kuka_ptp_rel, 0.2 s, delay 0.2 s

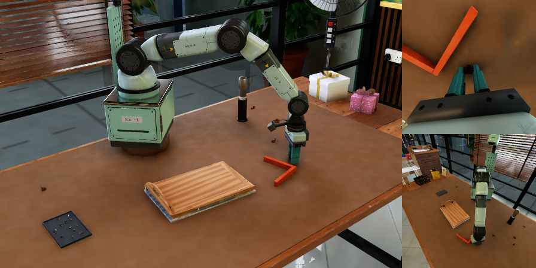R joints 6 70 3 72 -5 38 -17, 583 -72 15, 0 0 -100, -27 96 0, 22. Camera 485 -1601 875, -14 88 -45, 99 15 -2

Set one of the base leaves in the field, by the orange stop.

PTP_REL {A1 0.02, A2 -0.76, A3 0.03, A4 0.44, A5 0.02, A6 0.35, A7 0.00}
GRIP(17.5)
